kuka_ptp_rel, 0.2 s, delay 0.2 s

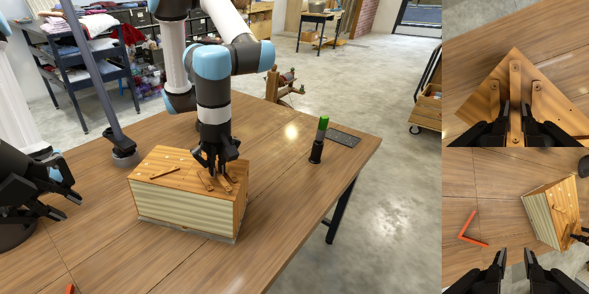R joints -16 -20 116 89 67 -17, 430 -287 290, 0 41 -91, 0 91 41, 29. L joints 28 12 99 110 90 -172, 486 44 205, -1 1 -100, -35 -94 0, 15. Camera 854 -306 619, -58 58 -57, 72 70 -3

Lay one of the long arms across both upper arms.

L: PTP_REL {A1 0.00, A2 0.02, A3 0.06, A4 0.08, A5 -0.01, A6 -0.25}
L: GRIP(0.0)
